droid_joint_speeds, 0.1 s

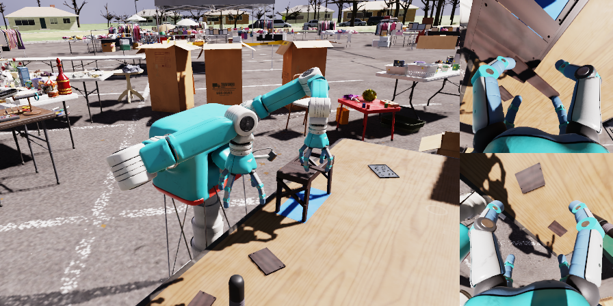R joints 92 79 -57 116 -66 104 -28, 384 -288 278, -1 0 -100, 0 -100 0, 124, tips 0 -69 123, 69 0 123, 0 69 123, -69 0 123. L joints 119 47 -95 97 -61 79 147, 448 101 234, 0 -1 -100, 18 98 -1, 79, tips 0 46 123, 50 0 123, 0 -47 123, -50 0 123. Torso joints 349. Base. Camera 825 -938 722, -55 75 -38, 81 58 -2

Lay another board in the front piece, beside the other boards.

[0.00, 0.00, 0.00, 0.00, 0.00, 0.00, 0.00, 0.02, 0.000, 0.000, 0.000, 0.000, 0.000, 0.000, 0.000, 0.000, 0.000, 0.000, 0.000, 0.000, 0.06, 0.58, -0.05, 0.63, 0.00, -0.02, 0.30, 0.37, 0.000, 0.000, 0.000, 0.000, 0.000, 0.000, 0.000, 0.000, 0.000, 0.000, 0.000, 0.000, 0.000, 0.000, 0.000, 0.00]
